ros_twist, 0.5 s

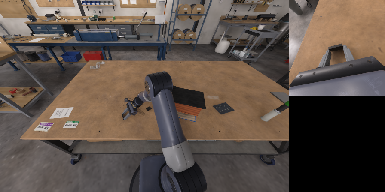R 460 315 24, -27 66 -70, 93 38 0, 41. Base. Head 0 45. Camera 22 154 697, 70 0 -71, 0 -100 0

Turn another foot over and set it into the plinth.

twist: {linear: {x: 0.019, y: -0.025, z: 0.084}, angular: {x: 0.01, y: -0.10, z: 0.02}}
gripper: {position: 0.032}
cmd_vel: {linear: {x: 0.000, y: 0.000}, angular: {z: 0.000}}
head: {pan: 0.00, tilt: 0.00}
